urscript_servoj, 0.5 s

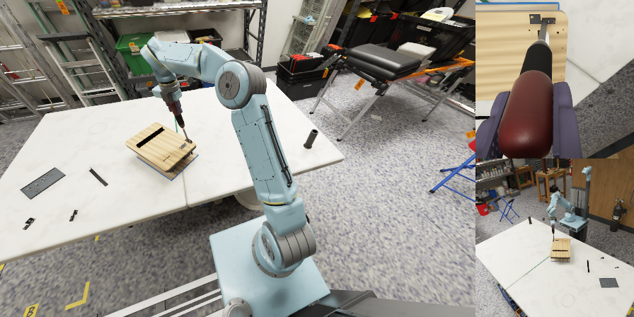R joints -1 42 39 63 -58 104 -137, 620 197 287, -4 -3 -100, -64 -76 5, 34. Torso joints 451. Base. Camera 11 159 673, 59 -21 -78, -34 -94 0
servoj([-0.0156, 0.7323, 0.6792, 1.0979, -1.0098, 1.8134, -2.3949])
rq_move(135)
set_torso([0.451])
set_base([0.000, 0.000, 0.0000])

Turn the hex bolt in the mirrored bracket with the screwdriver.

servoj([0.0197, 0.7118, 0.7044, 1.1519, -0.9744, 1.7394, -2.3607])
rq_move(166)
